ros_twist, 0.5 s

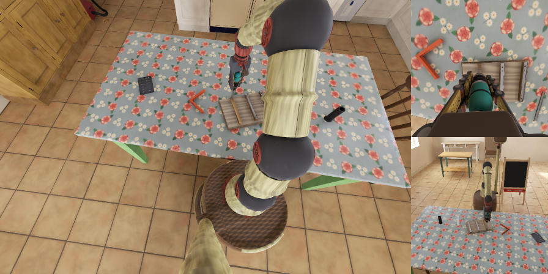R 586 -190 928, 2 -3 -100, -8 -100 3, 34. Base. Camera 35 171 1632, 38 -13 -92, -31 -95 0

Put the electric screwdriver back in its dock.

twist: {linear: {x: -0.001, y: 0.000, z: 0.003}, angular: {x: 0.00, y: 0.00, z: 0.00}}
gripper: {position: 0.000}
cmd_vel: {linear: {x: 0.000, y: 0.000}, angular: {z: 0.000}}
